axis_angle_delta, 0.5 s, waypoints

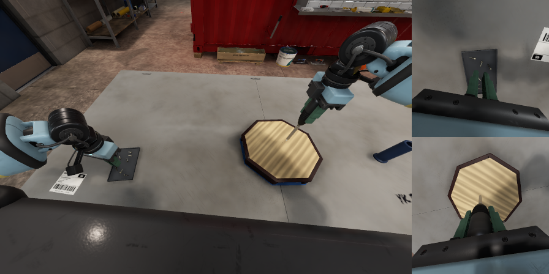R 546 -305 209, 0 -1 -100, -100 -1 0, 36. L 381 364 67, 0 -1 -100, 14 99 -1, 10. Base. Head 5 54. Camera 188 6 538, 58 5 -81, 9 -100 0

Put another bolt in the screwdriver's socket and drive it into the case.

right position: 0.2 0.7 -1.1; gripper: 0.0
left position: -0.2 0.2 -4.3; rotation: 0.05 -0.06 -1.00 0.5
base: 0.0 0.0 0.0
